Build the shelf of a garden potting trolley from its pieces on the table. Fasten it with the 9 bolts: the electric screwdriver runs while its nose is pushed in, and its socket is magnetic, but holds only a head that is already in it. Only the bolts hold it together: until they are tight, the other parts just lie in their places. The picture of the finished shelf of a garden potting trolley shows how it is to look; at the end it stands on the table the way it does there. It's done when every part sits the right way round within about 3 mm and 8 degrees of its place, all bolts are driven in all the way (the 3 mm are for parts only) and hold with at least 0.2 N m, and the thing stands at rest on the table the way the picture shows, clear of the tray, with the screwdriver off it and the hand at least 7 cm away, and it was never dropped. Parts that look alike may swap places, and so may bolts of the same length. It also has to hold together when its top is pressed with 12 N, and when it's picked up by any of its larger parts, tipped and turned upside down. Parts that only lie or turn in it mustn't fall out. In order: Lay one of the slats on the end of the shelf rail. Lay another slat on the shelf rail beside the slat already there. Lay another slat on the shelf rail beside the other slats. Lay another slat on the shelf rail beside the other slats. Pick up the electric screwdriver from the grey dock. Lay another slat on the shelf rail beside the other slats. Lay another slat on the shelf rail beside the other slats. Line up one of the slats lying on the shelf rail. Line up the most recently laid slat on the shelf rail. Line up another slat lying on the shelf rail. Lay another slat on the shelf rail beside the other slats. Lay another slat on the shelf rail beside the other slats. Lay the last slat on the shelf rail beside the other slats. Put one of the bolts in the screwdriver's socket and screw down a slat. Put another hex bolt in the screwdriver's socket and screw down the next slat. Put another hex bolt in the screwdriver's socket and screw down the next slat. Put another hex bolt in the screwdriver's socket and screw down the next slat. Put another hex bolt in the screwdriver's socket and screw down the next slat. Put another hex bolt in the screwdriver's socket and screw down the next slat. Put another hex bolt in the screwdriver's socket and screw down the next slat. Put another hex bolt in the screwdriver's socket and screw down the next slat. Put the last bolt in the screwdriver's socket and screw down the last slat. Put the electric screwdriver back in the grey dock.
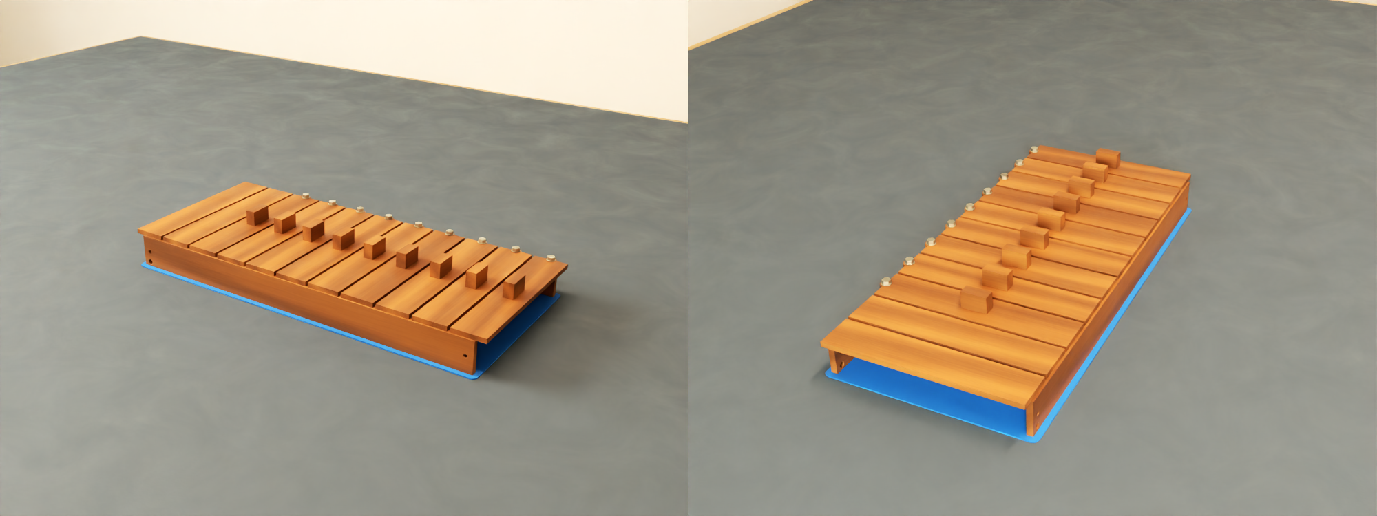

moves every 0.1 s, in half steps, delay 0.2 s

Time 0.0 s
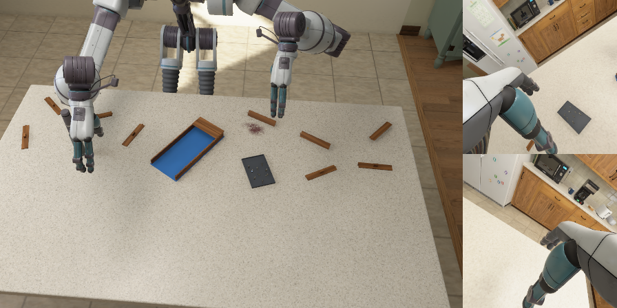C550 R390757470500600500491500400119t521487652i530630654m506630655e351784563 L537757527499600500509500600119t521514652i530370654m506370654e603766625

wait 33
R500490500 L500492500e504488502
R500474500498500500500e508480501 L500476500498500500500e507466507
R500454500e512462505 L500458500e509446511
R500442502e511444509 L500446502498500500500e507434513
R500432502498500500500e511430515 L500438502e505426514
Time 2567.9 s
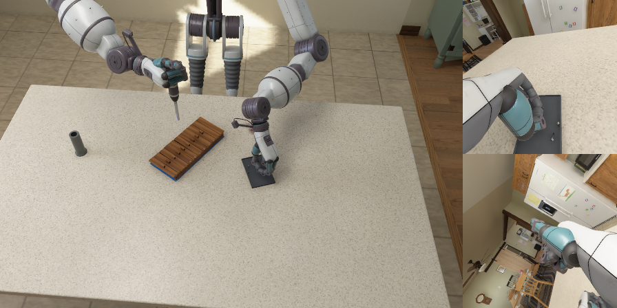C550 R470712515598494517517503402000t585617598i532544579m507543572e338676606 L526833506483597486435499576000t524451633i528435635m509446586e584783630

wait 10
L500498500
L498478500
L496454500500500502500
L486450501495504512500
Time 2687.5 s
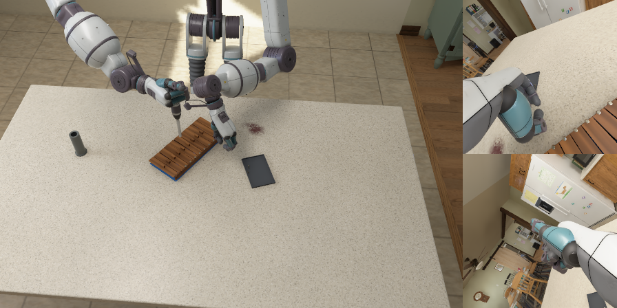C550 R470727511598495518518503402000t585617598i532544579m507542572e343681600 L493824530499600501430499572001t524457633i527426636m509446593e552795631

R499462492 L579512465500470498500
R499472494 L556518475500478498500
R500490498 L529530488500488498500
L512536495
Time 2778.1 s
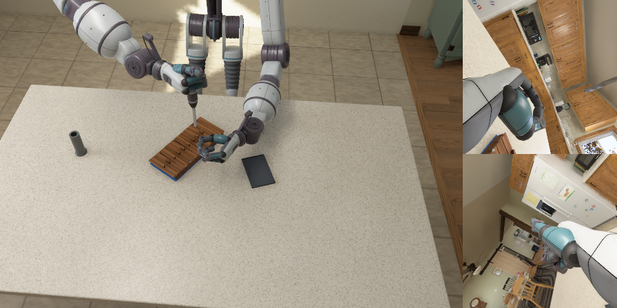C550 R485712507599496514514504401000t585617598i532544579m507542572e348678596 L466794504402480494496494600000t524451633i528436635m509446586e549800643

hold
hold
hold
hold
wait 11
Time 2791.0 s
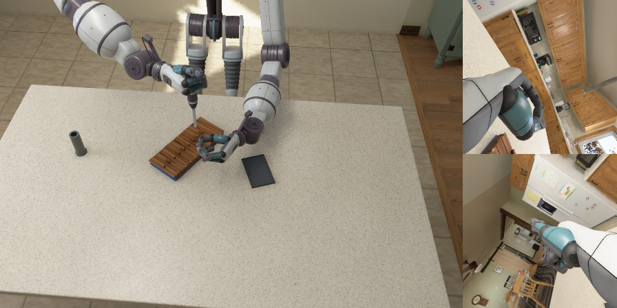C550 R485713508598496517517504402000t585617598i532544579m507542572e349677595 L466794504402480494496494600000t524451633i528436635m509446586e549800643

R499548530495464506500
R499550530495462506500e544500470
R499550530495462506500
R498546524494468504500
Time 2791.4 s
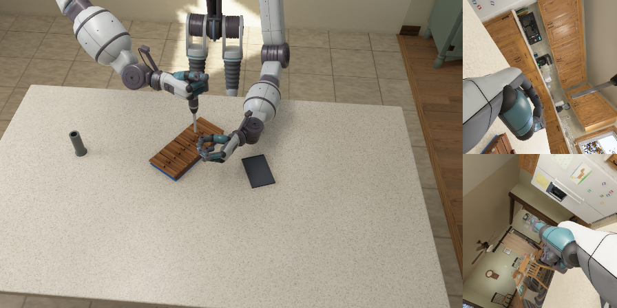C550 R484722514593499538538501407000t585617598i532544579m507542572e357672590 L466794504402480494495494600000t524451633i528436635m509446586e549800643

R500540518496478504500
R501530510498488502500
R500518504
R500510502498498502500
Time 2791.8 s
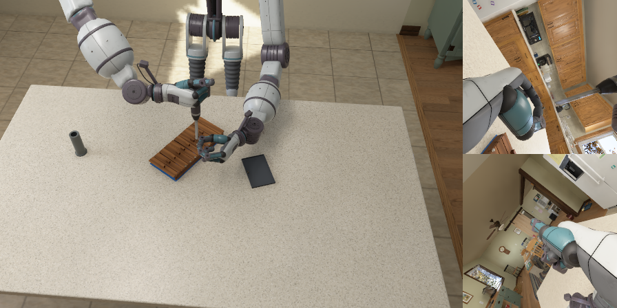C550 R484733520582503557557500418000t585617598i532544579m507542572e364675585 L466795504402480494496494600000t524451633i528436635m509446586e549800643

hold
hold
hold
hold
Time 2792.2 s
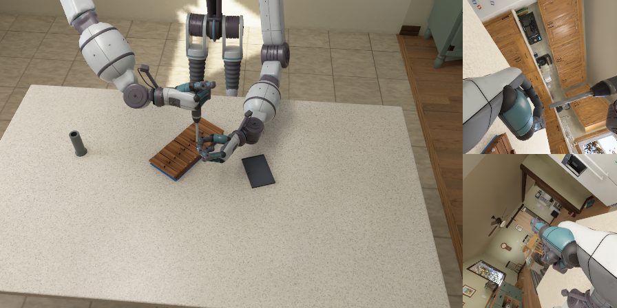C550 R484735521581503559559500419000t585617598i532544579m507542572e366676584 L466794504402480494496494600000t524451633i528436635m509446586e549800643

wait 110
R500502500
R498506498
R498510496
R500510498
R500508500498500500500 L500498500
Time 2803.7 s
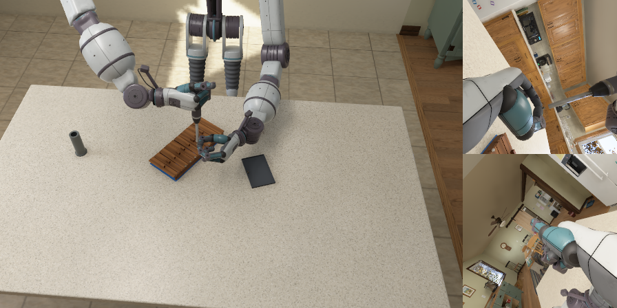C550 R484736521581503559559500419000t585617598i532544579m507542572e366677584 L466794504402480494496494600000t524451633i528436635m509446586e549800643

R500504500
R500502500
hold
R500502502
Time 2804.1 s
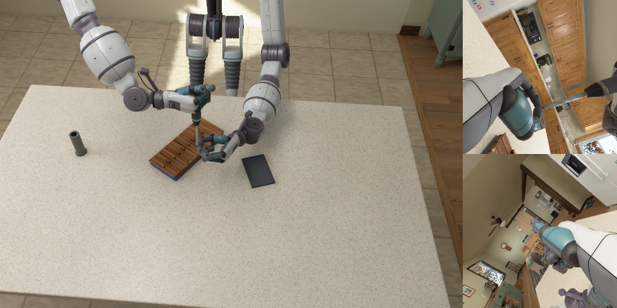C550 R483738520581503559559499419000t585617598i532544579m507542572e366679583 L466794504402480494496494600000t524451633i528436635m509446586e549800643

hold
hold
hold
hold
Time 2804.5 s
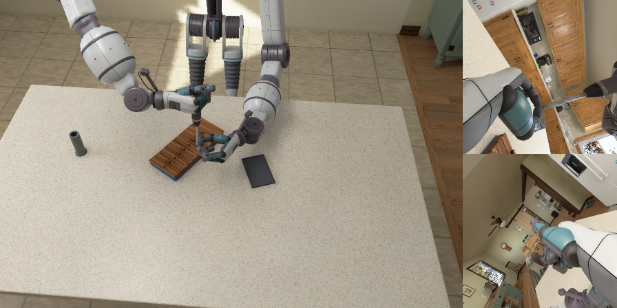C550 R484739520581503559559499419000t585617598i532544579m507542572e366679583 L466794504402480494496494600000t524451633i528436635m509446586e549800643

R500500500
hold
hold
hold
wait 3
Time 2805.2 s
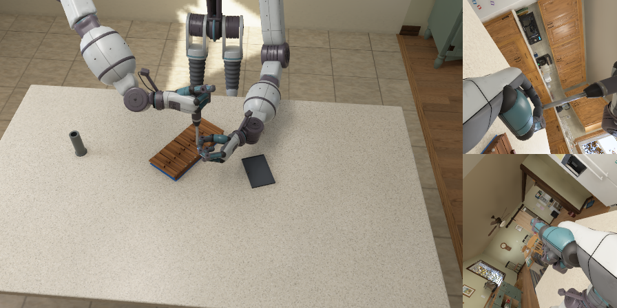C550 R484739520581503559559499419000t585617598i532544579m507542572e366679583 L466794504402480494496494600000t524451633i528436635m509446586e549800643

Li500502499
hold
hold
hold
hold
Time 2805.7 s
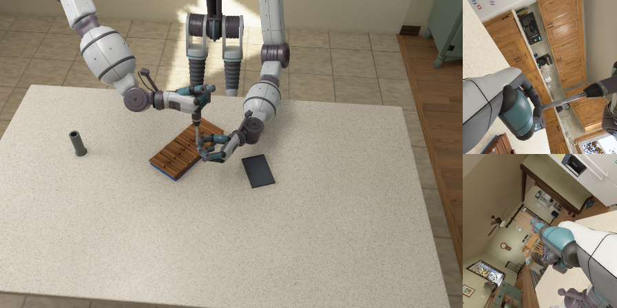C550 R484739520581503559559499419000t585617598i532544579m507542572e366679583 L466794504402480494496494600000t524451633i528436635m509446586e549800643

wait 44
R498498500
R498496500
hold
hold
hold
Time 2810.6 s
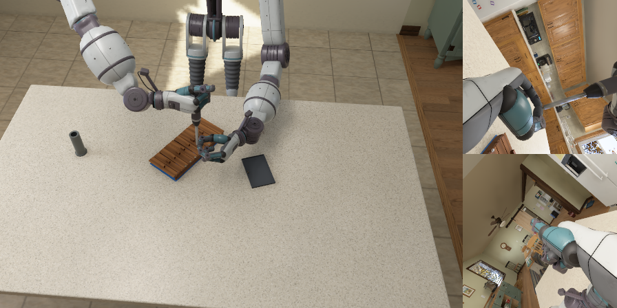C550 R483738520581503559559499419000t585617598i532544579m507542572e366679583 L466794504402480494496494600000t524451633i528436635m509446586e549800643

hold
R500500500
hold
hold
R500500502
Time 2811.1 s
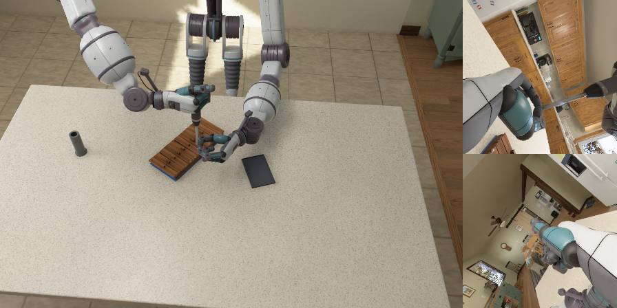C550 R483738520581503559559499419000t585617598i532544579m507542572e366679583 L466794504402480494496494600000t524451633i528436635m509446586e549800643

hold
R500500500
hold
R500500500
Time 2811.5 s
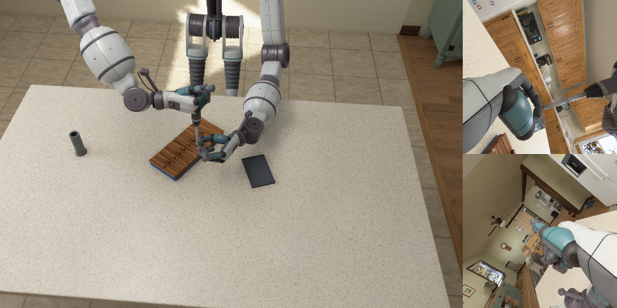C550 R483739520581503559559499419000t585617598i532544579m507542572e366679583 L466794504402480494496494600000t524451633i528436635m509446586e549800643

hold
hold
hold
hold
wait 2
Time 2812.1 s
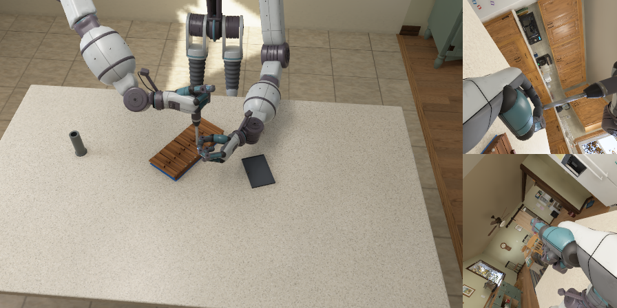C550 R483739520581503559559499419000t585617598i532544579m507542572e366679583 L466794504402480494496494600000t524451633i528436635m509446586e549800643

hold
hold
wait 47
R500498500
R500496500
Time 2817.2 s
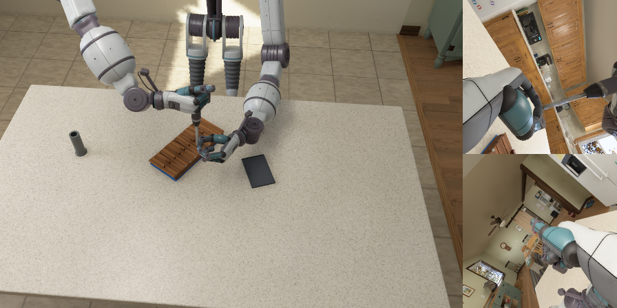C550 R483739520581503559559499419000t585617598i532544579m507542572e366679583 L466794504402480494496494600000t524451633i528436635m509446586e549800643

R498496502
R498498504
hold
hold
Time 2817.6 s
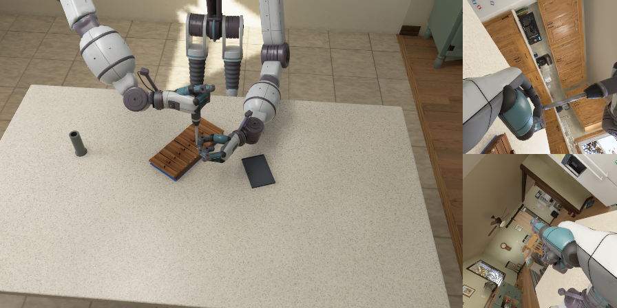C550 R483738520581503559559499419000t585617598i532544579m507542572e366679583 L466794504402480494496494600000t524451633i528436635m509446586e549800643

R500500500
hold
R502500500
hold
R500500500
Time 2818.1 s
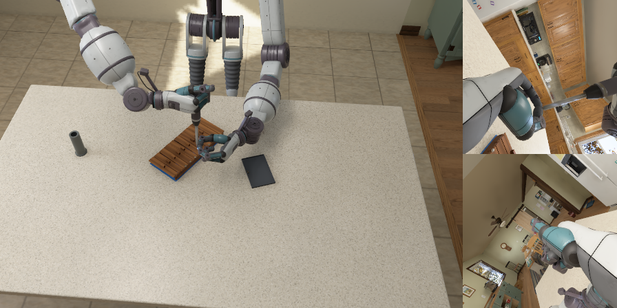C550 R483739521581503559559499419000t585617598i532544579m507543572e366679583 L466794504402480494496494600000t524451633i528436635m509446586e549800643

hold
hold
hold
hold
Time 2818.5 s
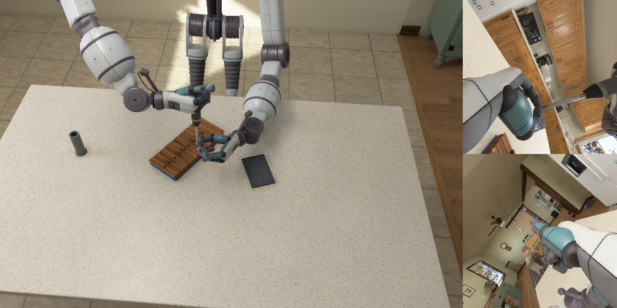C550 R483739520581503559559499419000t585617598i532544579m507542572e366679583 L466794504402480494496494600000t524451633i528436635m509446586e549800643

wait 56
Lt500499500
hold
hold
Lt500498499
hold
hold
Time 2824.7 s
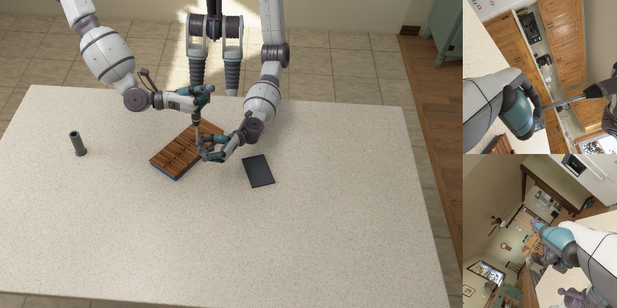C550 R483739520581503559559499419000t585617598i532544579m507542572e366679583 L466794504402480494496494600000t524451633i528436635m509446586e549800643

hold
hold
hold
hold
hold
hold
hold
hold
hold
hold
Lt501498499
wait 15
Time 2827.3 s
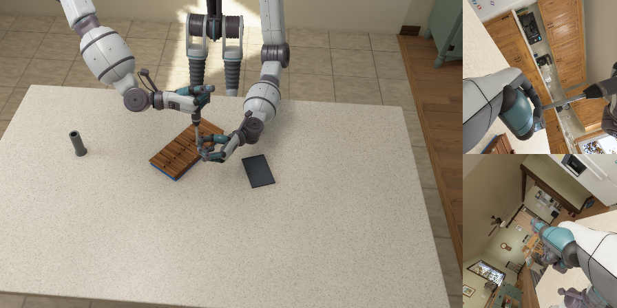C550 R483739520581503559559499419000t585617598i532544579m507542572e366679583 L466794504402480494496494600000t524452633i528436635m509446586e549800643

hold
hold
hold
hold
hold
Li500501500
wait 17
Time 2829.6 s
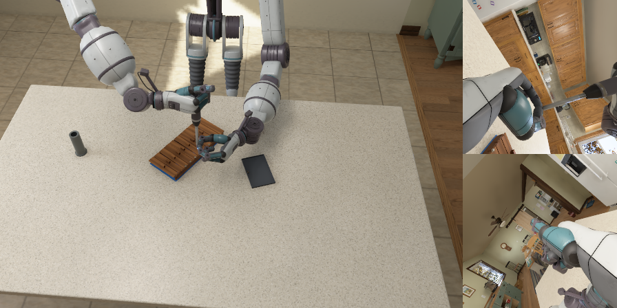C550 R483739520581503559559499419000t585617598i532544579m507542572e366679583 L466794504402480494496494600000t524451633i528436636m509446586e549800643

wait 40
Lt500499499
Lt500499500i500501500
Lt500501500i500499500
hold
Lt500502500i500498500
Lt500502500
Lt500505500i499494500m500500502
Lt500506500i499492500m500500504
Lt500504500m500500505
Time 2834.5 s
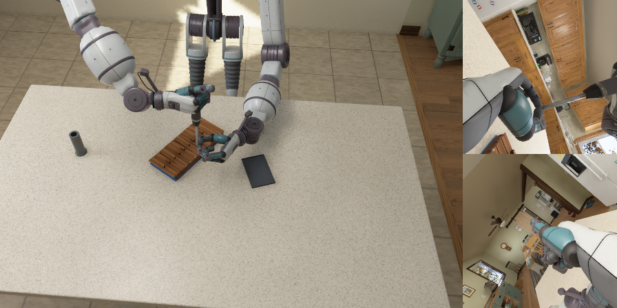C550 R483739520581503559559499419000t585617598i532544579m507542572e366679583 L466794504402480494496494600000t524454633i528434636m509446586e549800643

Lt500501500m500500504
hold
Lt500499500m499500502
hold
hold
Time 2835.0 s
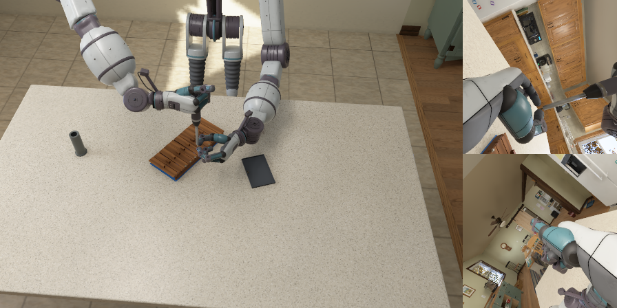C550 R483739520581503559559499419000t585617598i532544579m507542572e366679583 L466794504402480494496494600001t524458633i527426636m509446592e549800643

R498496500
R492490501
R482488500 L500500500
R466492501
R456502498498502502500
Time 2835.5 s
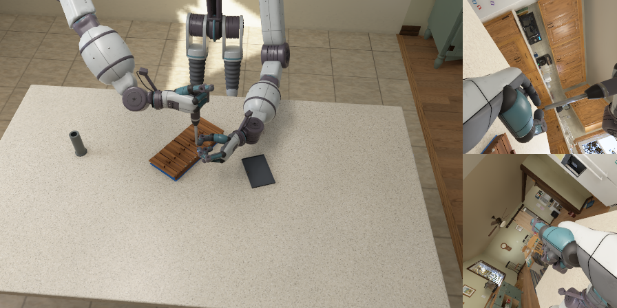C550 R482738520581503559559499419000t585617598i532544579m507542572e365679584 L466794504402480494496494600001t524457633i527426636m508446593e549800643

R451520492500508500500
R457542486502516500500
R466568481504524500500
R476582478506530497500
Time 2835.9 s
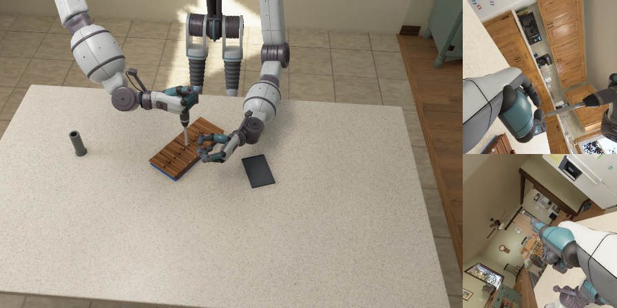C550 R473740519583503555555499417000t585617598i532544579m507542572e361679587 L466794504402480494496494600001t524457633i527426636m508446593e549800643

R482592477506532497500
R484588479506530498500
R489576485504524498500e491566513
R491564491502518500500
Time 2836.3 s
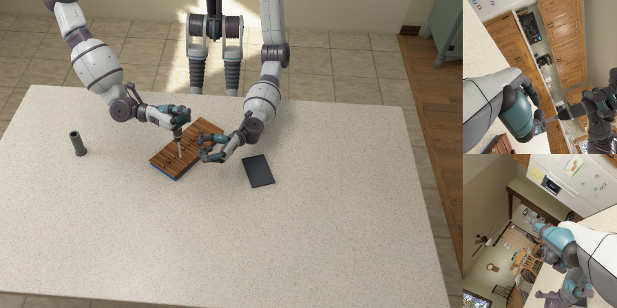C550 R468759513593498537537503407000t585617598i532544579m507542572e355693590 L466795504402480494496494600001t524457633i527426636m508446593e549800643

R498548494500512500500
R500534498
R500524500500502502500
R500516500
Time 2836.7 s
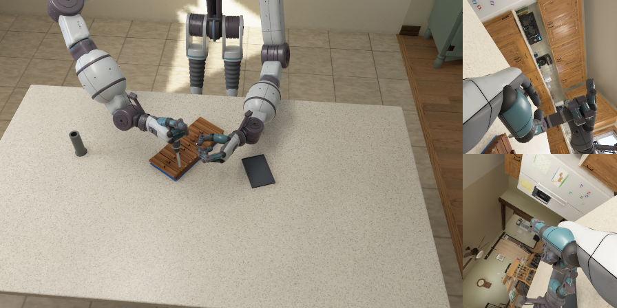C550 R466771511596496526526504404000t585617598i532544579m507542572e354706592 L466794504402480494496494600001t524457633i527426636m508446593e549800643

hold
hold
hold
hold
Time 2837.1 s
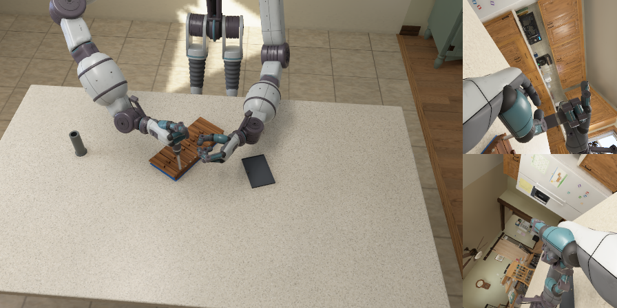C550 R466774511597496526526504403000t585617598i532544579m507542572e355708592 L466794504402480494496494600001t524457633i527426636m508446593e549800643

hold
hold
hold
hold
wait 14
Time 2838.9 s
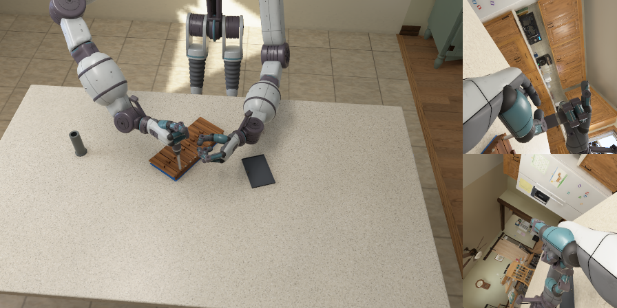C550 R466774511597496526526504403000t585617598i532544579m507542572e355708592 L466794504402480494496494600001t524457633i527426636m508446593e549800643

hold
hold
hold
hold
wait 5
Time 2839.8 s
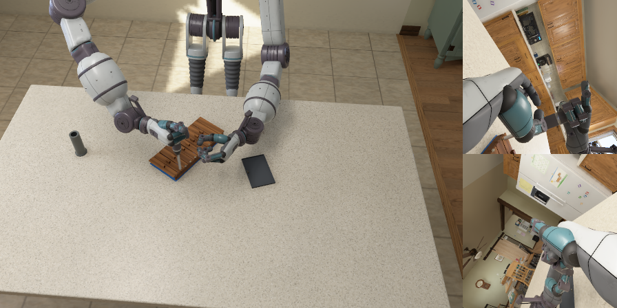C550 R466774511597496526526504403000t585617598i532544579m507542572e355708592 L466794504402480494496494600001t524457633i527426636m508446593e549800643

hold
hold
hold
hold
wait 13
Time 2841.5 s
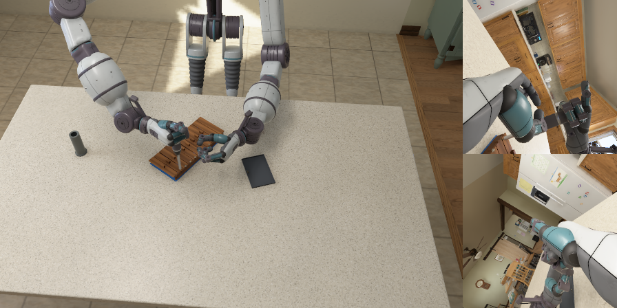C550 R466774511597496526526504403000t585617598i532544579m507542572e355708592 L466794504402480494496494600001t524457633i527426636m508446593e549800643

hold
hold
hold
hold
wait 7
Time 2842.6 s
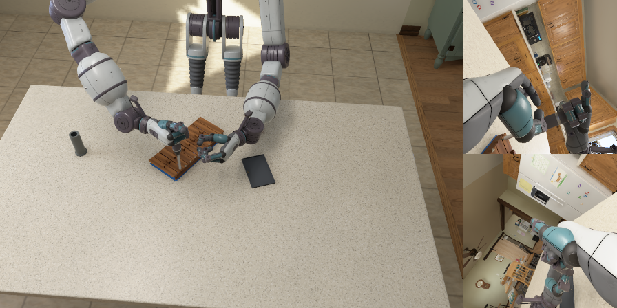C550 R466774511597496526526504403000t585617598i532544579m507542572e355708592 L466794504402480494496494600001t524457633i527426636m508446593e549800643

hold
hold
hold
hold
hold
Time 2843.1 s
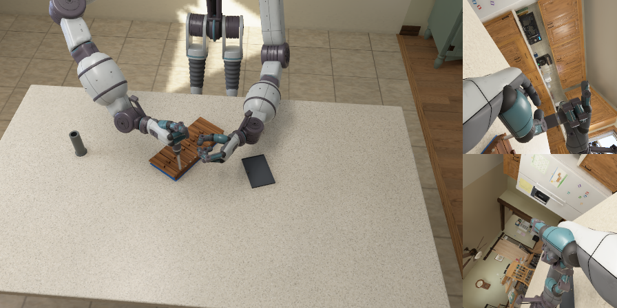C550 R466774511597496526526504403000t585617598i532544579m507542572e355708592 L466794504402480494496494600001t524457633i527426636m508446593e549800643

hold
hold
hold
hold
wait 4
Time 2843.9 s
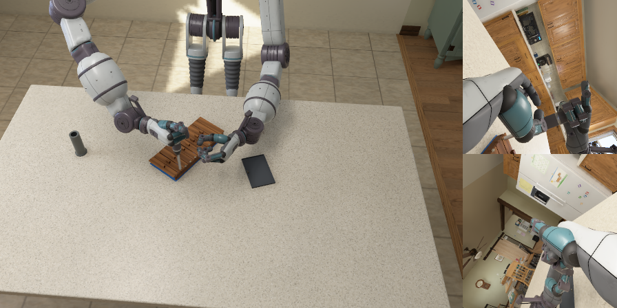C550 R466774511597496526526504403000t585617598i532544579m507542572e355708592 L466794504402480494496494600001t524457633i527426636m508446593e549800643

hold
hold
hold
hold
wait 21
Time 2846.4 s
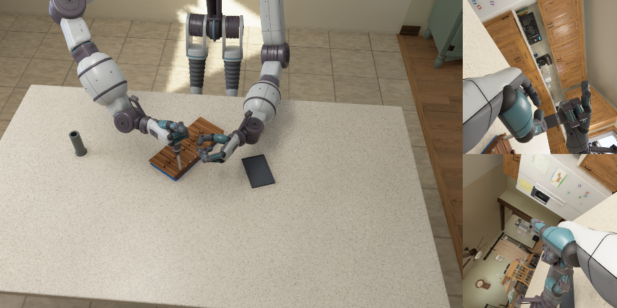C550 R466774511597496526526504403000t585617598i532544579m507542572e355708592 L466794504402480494496494600001t524457633i527426636m508446593e549800643

hold
hold
hold
hold
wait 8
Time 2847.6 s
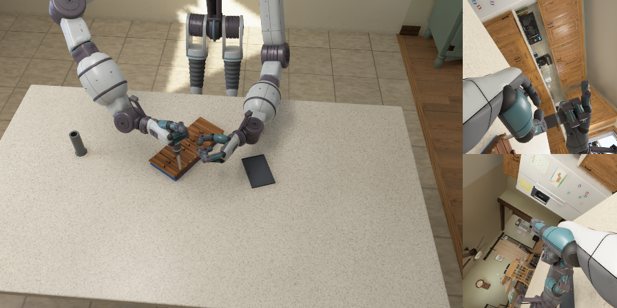C550 R466774511597496526526504403000t585617598i532544579m507542572e355708592 L466794504402480494496494600001t524457633i527426636m508446593e549800643

hold
hold
hold
hold
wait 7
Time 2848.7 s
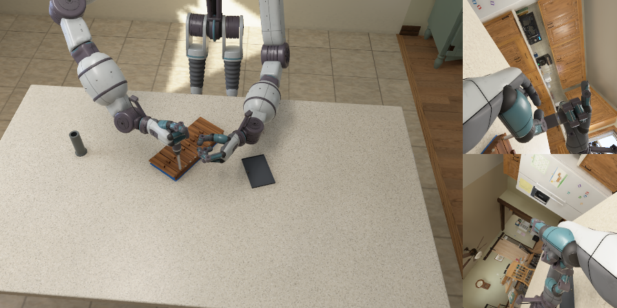C550 R466774511597496526526504403000t585617598i532544579m507542572e355708592 L466794504402480494496494600001t524457633i527426636m508446593e549800643

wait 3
R500500502
R500502502
R500504504
R500504504
R500504504
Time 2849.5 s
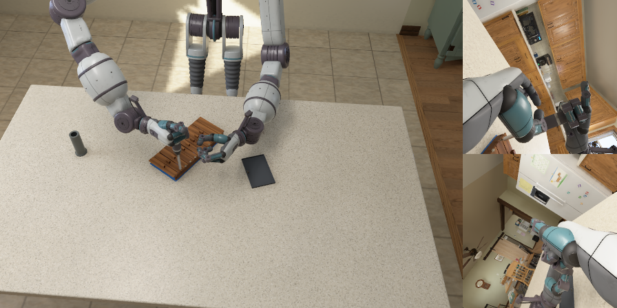C550 R466775511597496526526504403000t585617598i532544579m507542572e355709592 L466794504402480494496494600001t524457633i527426636m508446593e549800643

R500504502
R500502500
hold
R500500500
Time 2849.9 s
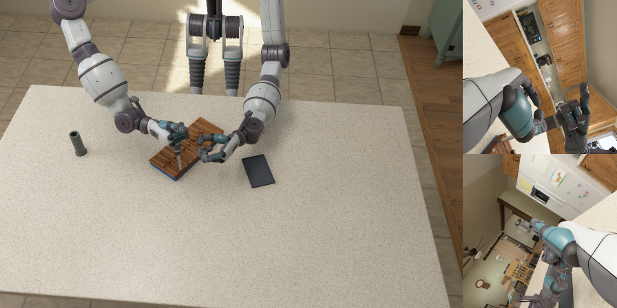C550 R467776512597496526526504403000t585617598i532544579m507542572e355709593 L466794504402480494496494600001t524457633i527426636m508446593e549800643

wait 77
R500500500
R500502500
hold
R500502500
R500502500
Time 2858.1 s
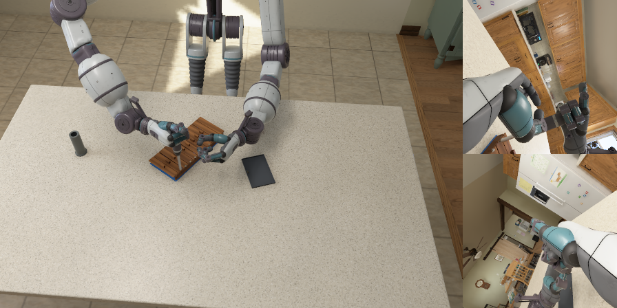C550 R466776511597496526526504403000t585617598i532544579m507542572e355710593 L466794504402480494496494600001t524457633i527426636m508446593e549800643

R500504502
hold
R500500500
hold
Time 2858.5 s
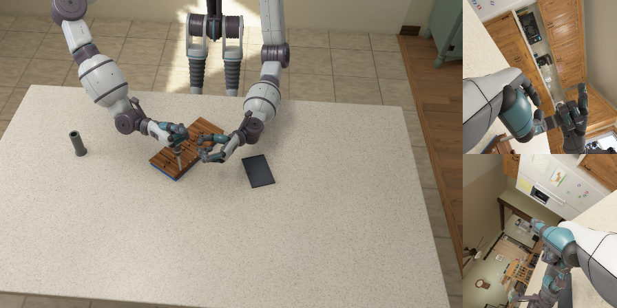C550 R466777511597496526526504403000t585617598i532544579m507542572e355710592 L466794504402480494496494600001t524457633i527426636m508446593e549800643

hold
R500500500
hold
hold
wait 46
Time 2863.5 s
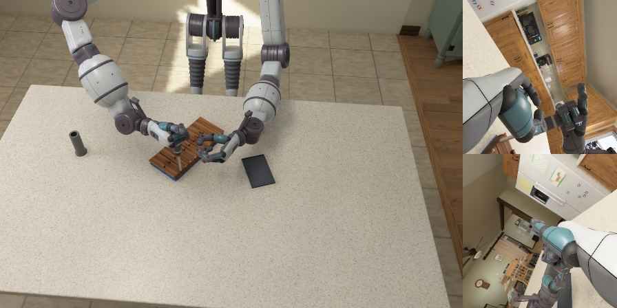C550 R466777511597497526526504403000t585617598i532544579m507543572e356710592 L466794504402480494496494600001t524457633i527426636m508446593e549800643

hold
hold
hold
hold
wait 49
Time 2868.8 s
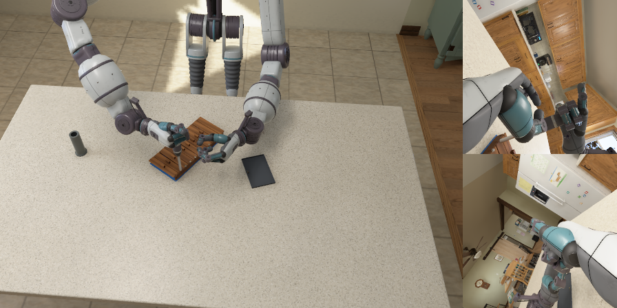C550 R466777511597497526526504403000t585617598i532544579m507543572e356710592 L466794504402480494496494600001t524457633i527426636m508446593e549800643

hold
hold
hold
hold
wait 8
